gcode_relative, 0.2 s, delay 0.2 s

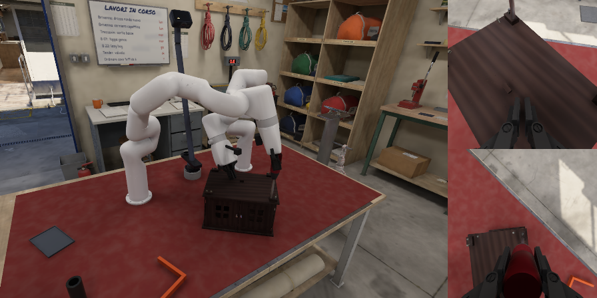R 570 61 351, 24 23 -94, 70 -71 0, 36. L 373 5 209, 58 10 -81, 18 -98 0, 7. Camera 1110 -556 762, -74 52 -42, 55 83 5

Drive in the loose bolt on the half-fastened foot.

T1 G91 G1 X0.0 Y0.0 Z0.0 A0.0 B0.0 C0.0 S26.7
T2 G91 G1 X0.0 Y0.0 Z0.0 A0.0 B0.0 C0.0 S8.6
